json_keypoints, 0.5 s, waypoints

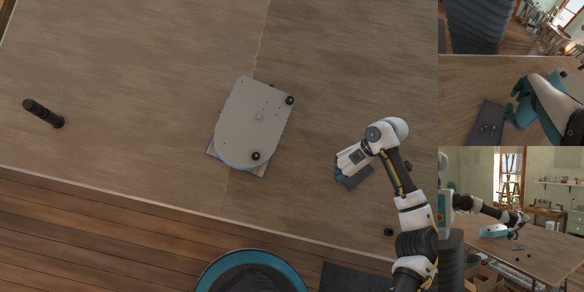R 290 -552 68, -18 3 -98, 12 99 1, 6, tips 18 32 107, 18 62 108, 7 43 75, -10 40 66, -21 39 60. Base. Camera 431 -141 1259, 15 -12 -98, -61 -79 0
{"arm": {"points": [311.6, -555.8, 186.4, 288.8, -565.3, 68.3, 292.0, -539.1, 68.5], "thumb": [17.6, 31.5, 106.5], "index": [18.0, 62.5, 108.0], "middle": [6.6, 43.4, 74.5], "ring": [-10.1, 40.3, 66.3], "little": [-21.3, 39.4, 59.8]}, "base": [0.0, 0.0, 0.000]}

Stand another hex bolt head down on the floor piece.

{"arm": {"points": [312.0, -555.1, 186.6, 289.1, -564.6, 68.4, 292.3, -538.6, 68.6], "thumb": [17.7, 31.4, 106.6], "index": [17.9, 62.6, 108.1], "middle": [6.6, 43.4, 74.6], "ring": [-10.1, 40.3, 65.7], "little": [-21.3, 39.5, 59.9]}, "base": [-53.9, -58.8, 0.079]}
